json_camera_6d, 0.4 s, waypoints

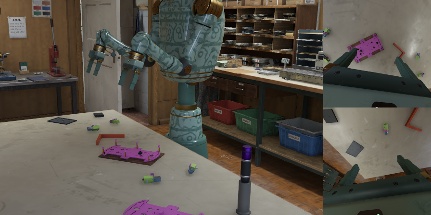R -389 -198 2203, -32 95 4, 48 20 -85, 110. L -161 -103 1790, -33 94 5, -48 -21 85, 110. Base. Camera 626, 1 -97 -23
{"right": {"position": [-0.389, -0.198, 2.203], "rotation": [0.817, 0.253, 0.519, 0.481, 0.198, -0.854], "gripper": 0.110}, "left": {"position": [-0.161, -0.103, 1.790], "rotation": [-0.814, -0.258, -0.520, -0.478, -0.211, 0.853], "gripper": 0.110}, "base": [0.000, 0.000, 0.000]}

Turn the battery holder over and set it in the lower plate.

{"right": {"position": [-0.390, -0.071, 2.232], "rotation": [0.819, 0.243, 0.520, 0.482, 0.202, -0.853], "gripper": 0.110}, "left": {"position": [-0.162, 0.024, 1.820], "rotation": [-0.819, -0.251, -0.517, -0.476, -0.208, 0.855], "gripper": 0.110}, "base": [0.000, 0.000, 0.000]}
